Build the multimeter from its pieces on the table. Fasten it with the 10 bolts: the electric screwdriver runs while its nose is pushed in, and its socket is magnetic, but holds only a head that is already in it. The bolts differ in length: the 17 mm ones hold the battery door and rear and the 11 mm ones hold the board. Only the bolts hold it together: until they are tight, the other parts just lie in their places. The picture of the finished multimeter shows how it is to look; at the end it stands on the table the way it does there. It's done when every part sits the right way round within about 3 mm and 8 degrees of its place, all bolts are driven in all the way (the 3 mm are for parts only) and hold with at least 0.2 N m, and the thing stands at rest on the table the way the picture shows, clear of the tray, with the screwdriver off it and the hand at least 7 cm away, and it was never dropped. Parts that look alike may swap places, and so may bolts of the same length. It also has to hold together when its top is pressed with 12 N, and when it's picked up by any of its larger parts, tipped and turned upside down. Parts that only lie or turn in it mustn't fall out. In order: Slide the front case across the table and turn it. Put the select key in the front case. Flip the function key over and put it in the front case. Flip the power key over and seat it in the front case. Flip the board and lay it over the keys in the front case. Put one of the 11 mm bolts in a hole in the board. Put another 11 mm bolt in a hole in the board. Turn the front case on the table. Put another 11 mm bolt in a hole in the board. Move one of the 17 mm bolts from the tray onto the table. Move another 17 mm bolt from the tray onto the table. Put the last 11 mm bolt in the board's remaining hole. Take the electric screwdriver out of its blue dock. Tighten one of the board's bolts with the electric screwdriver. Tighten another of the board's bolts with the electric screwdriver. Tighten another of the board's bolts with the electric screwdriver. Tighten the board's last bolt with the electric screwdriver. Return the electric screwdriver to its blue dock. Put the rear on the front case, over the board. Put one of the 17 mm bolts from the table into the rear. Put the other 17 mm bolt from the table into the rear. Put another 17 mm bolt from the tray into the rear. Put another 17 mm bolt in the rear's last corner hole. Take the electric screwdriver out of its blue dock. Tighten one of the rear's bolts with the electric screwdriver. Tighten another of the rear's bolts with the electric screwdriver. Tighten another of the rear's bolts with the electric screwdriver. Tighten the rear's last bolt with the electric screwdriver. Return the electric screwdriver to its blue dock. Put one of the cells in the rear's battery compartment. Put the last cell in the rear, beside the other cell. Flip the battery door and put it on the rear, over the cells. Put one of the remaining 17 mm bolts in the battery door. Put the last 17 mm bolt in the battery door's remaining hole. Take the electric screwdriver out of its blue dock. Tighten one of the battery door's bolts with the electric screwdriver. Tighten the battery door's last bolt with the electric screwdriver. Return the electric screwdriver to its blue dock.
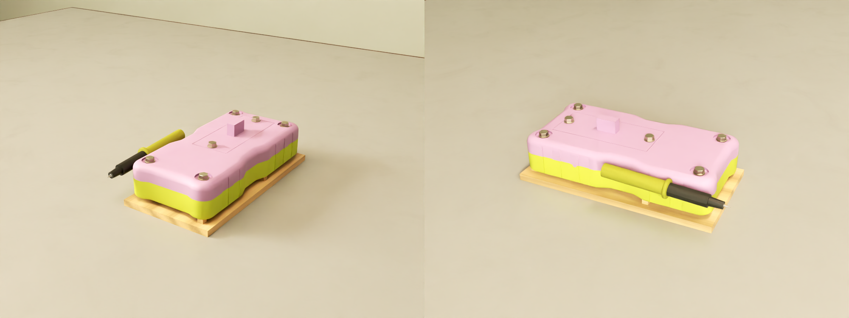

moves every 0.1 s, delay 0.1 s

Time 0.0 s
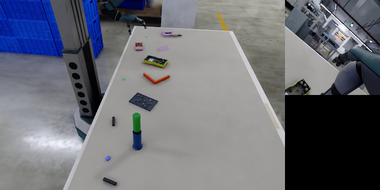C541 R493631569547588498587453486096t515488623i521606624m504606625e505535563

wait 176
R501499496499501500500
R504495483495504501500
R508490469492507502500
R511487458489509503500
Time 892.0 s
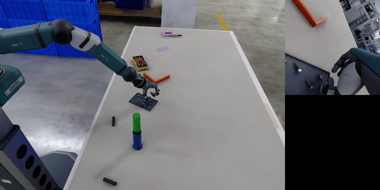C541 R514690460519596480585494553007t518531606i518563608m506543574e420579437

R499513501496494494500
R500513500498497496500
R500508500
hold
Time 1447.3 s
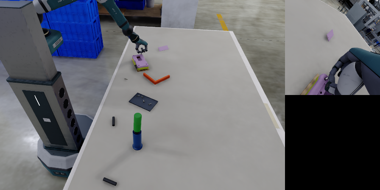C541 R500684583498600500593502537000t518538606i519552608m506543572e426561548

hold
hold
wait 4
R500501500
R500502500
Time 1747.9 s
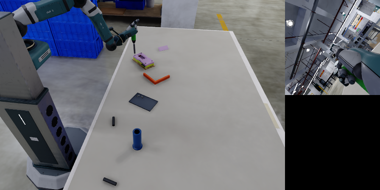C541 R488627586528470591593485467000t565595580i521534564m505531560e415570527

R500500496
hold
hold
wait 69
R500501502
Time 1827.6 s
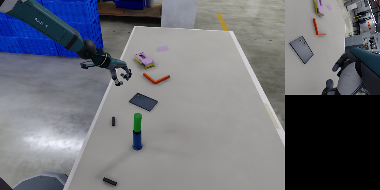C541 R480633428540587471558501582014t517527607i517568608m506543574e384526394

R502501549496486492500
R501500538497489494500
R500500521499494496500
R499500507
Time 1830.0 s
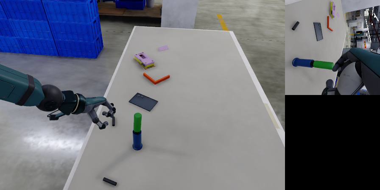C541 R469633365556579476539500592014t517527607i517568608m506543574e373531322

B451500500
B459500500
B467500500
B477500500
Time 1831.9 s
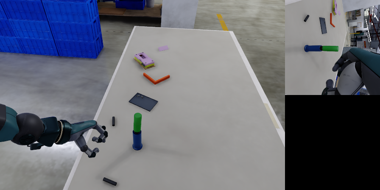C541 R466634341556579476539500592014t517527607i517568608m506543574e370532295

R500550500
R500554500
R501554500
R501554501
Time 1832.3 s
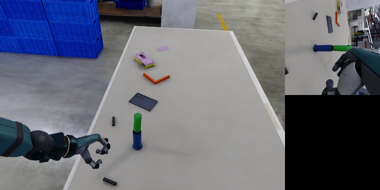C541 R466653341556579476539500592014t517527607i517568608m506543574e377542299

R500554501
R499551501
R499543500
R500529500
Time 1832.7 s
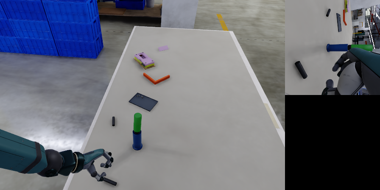C541 R466675341556579476539500592014t517527607i517568608m506543574e384559303

R500513501
R499503501
hold
hold
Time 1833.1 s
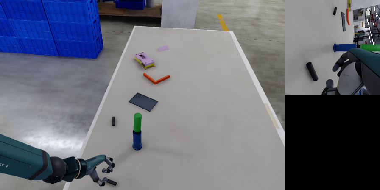C541 R467683341556579476539500592014t517527607i517568608m506543574e386565304

hold
R500502500
R501510500
R501519500
R501526500
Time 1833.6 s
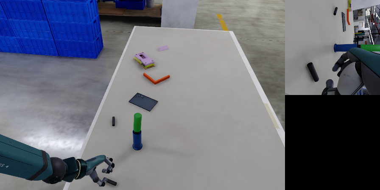C541 R467685342556579476539500592014t517527607i517568608m506543574e387566304

R501527501
R500522501
R499515501
R499507500
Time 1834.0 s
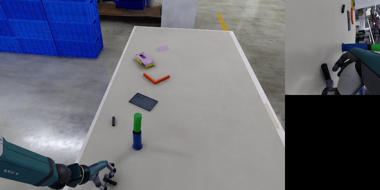C541 R467695342556579476539500592014t517527607i517568608m506543574e388576305

hold
R500500500
Rt501505500i501495500
hold
Ri500495500
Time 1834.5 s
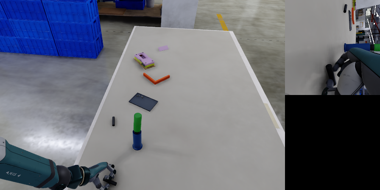C541 R467697342556579476539500592014t517527607i517568608m506543574e389577305

Ri500495500
Rt500501500i500495500
Rt500502500i501495500
Rt500503500i501495500
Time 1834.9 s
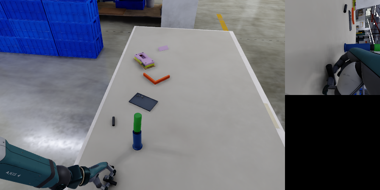C541 R467697342556579476539500592005t518532607i518560608m506543574e388577305

Rt500500499i500499499
Rt500501498i500498498m500500499
Rt501503498i501496497m500500497
Rt501505497i501495497
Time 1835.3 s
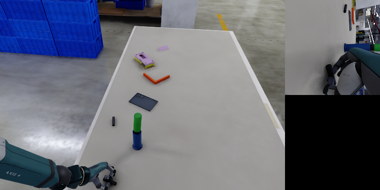C541 R467697342556579476539500592003t518532607i518558608m506543574e388577305

Rt500504498m500500497
Rt500505498i501494497m500500497
Rm500500497
Rm500500497
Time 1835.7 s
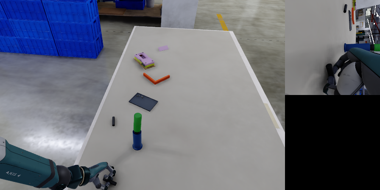C541 R467697342556579476539500592002t518534606i519558608m506543570e389577305

Rm500500497
Rm500500497
Rm500500497
R501500500501502502500m500500497
R501500500503504505500m500501498
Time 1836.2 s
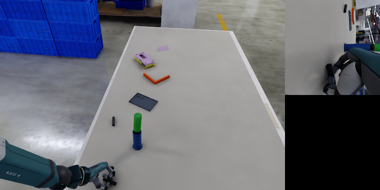C541 R467697342556579476539500592002t518534606i519558608m506543565e388577305

R501500500504506507500
R501500500504507508500m500501499
R500500500504508509500
R500500500504508509500
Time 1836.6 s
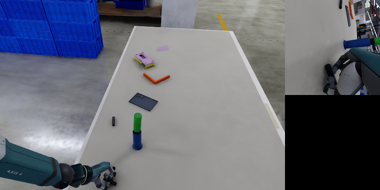C541 R467697342546586476547499588003t518534606i519558608m506545563e389577304

R501500499504508508500
R501500499505508507500
R500500500505509507500
R500500500505509507500
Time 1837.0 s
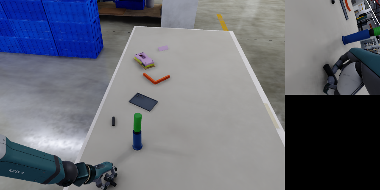C541 R467697341533592478557499582003t518534606i519558608m506545563e389577304

R500500500505509507500
R500500499505509506500
R500500499505509506500
R500500500506510506500
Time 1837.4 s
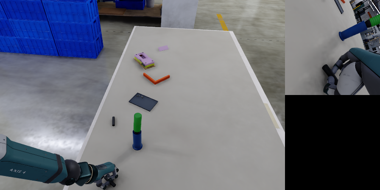C541 R466698342522595480566500575002t518534606i519558608m506545563e389577303

R500501500506510506500
R500500500506510505500
R500500499506509505500
R500500499506509504500
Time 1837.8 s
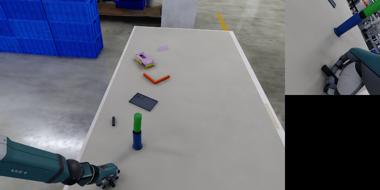C541 R466698342511599487578500563002t518534606i519558608m506545563e390577303

R500500499506510504500
R500500500506510504500
R501500500506510504500
R500501500506510504500
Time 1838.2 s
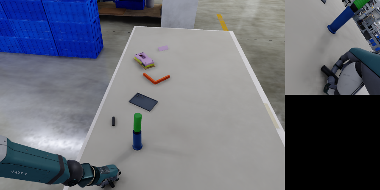C541 R466698342504600494586499552002t518534606i519558608m506545563e390577302

R499496499505508503500
R499487499503505502500
R500477500
R500471501
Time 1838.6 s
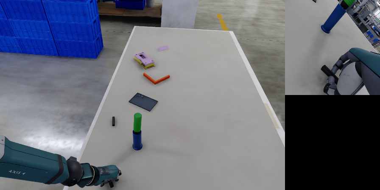C541 R465694342500600500590500543002t518534606i519557608m506545563e390575301

R500476501
R500487500
hold
hold
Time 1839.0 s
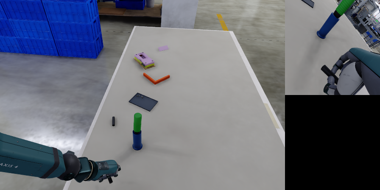C541 R465687342500600501590500543002t518534606i519557608m506545563e388568301

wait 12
Ri501494497
Rt501504499
hold
hold
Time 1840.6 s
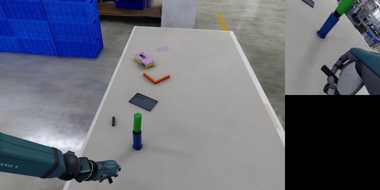C541 R465687342500600500590500543002t518534606i519557608m506545563e388568301

hold
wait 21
R500499500
R500490500
R500477500
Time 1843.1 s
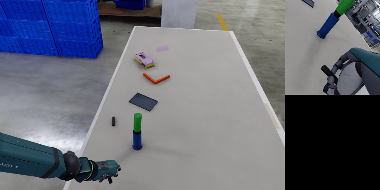C541 R465687342500600500590500543002t518534606i519557608m506545563e388568301

R500463501
R499456501
R500453500
R501452500
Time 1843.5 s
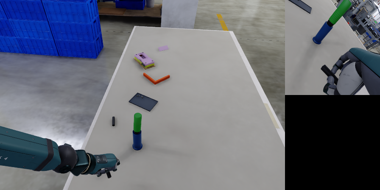C541 R465676342500600501590500543002t518534606i519557608m506545563e385557299

R501452499
R500452499
R499452499
R499452499
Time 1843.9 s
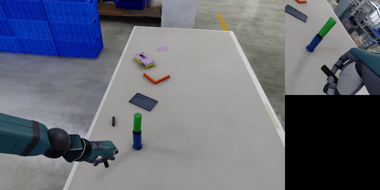C541 R466656342500600500590500543002t518534606i519557608m506545563e380545297

R500454495499500500500
R501459488498499499500
R502472477496498498500
R504487469495497497500
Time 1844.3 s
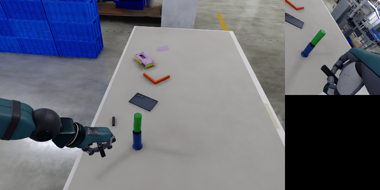C541 R465635339501600499590499543002t518534606i519557608m506545563e373534293

R504497475496498498500
hold
R501500497
R500500499
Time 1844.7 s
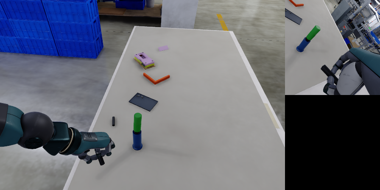C541 R467631330504600495589499546002t518534606i519557608m506545563e372531289

hold
hold
B503500500
B508500500
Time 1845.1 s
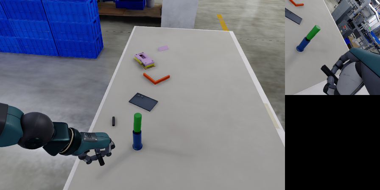C541 R467631330504600494589499546002t518534606i519557608m506545563e372531289

B514500500
B519500500
B524500500
B529500500
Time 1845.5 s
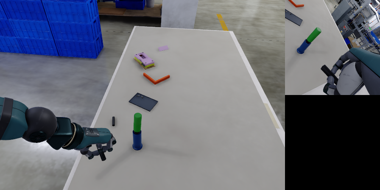C541 R467631335504600494589499546002t518534606i519557608m506545563e372531294

B534500500
B538500500
B542500500
B547500500
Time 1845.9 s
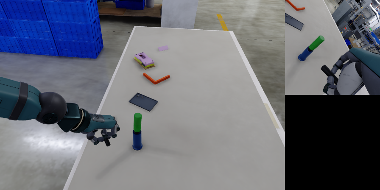C541 R469631346504600494589499546002t518534606i519557608m506545563e374531307

B551500501
B555500501
B558500500
B562500500
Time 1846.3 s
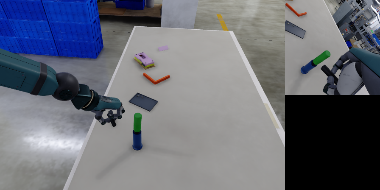C541 R472631369504600494589499546002t518534606i519557608m506545563e377531328

B565500500
B568500500
B570500500
B572500501
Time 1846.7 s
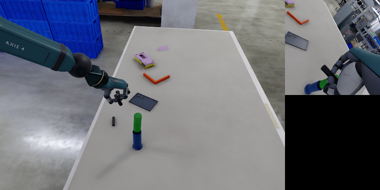C541 R476631396504600494589499546002t518534606i519557608m506545563e381531354

R500500501 B574500501
B576500501
R500500500 B577500500
B578500500
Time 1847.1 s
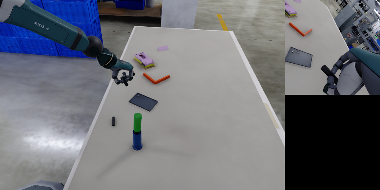C541 R480631422504600494589499546002t518534606i519557608m506545563e386531384

B578500500
B579500500
B579500500
B578500501
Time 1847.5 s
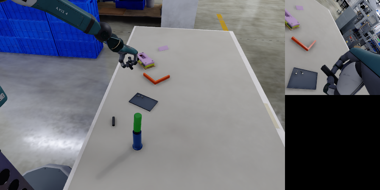C541 R485631454504600494589499546002t518534606i519557608m506545563e390531417

R499500501 B577500501
B576500501
R500500499 B575500500
B573500500
